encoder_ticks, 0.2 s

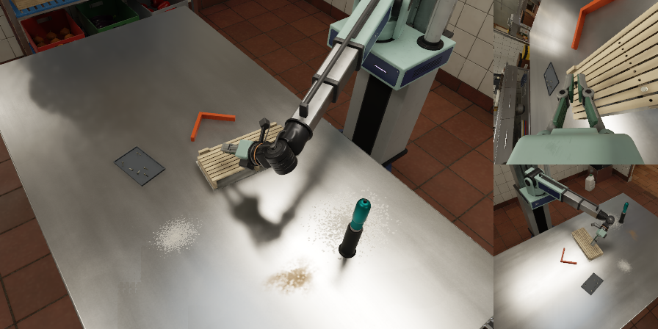R joints -23 80 138 138 -60 -95 -22, 757 92 93, 19 -86 -47, -66 25 -71, 6. Torso joints 605. Base. Camera 1203 821 987, -38 -54 -75, -82 58 0
1784,2953,138,138,1368,968,1795,6,605,0,0,2048

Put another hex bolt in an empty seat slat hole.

1735,2927,126,126,1286,960,1563,0,605,0,0,2048
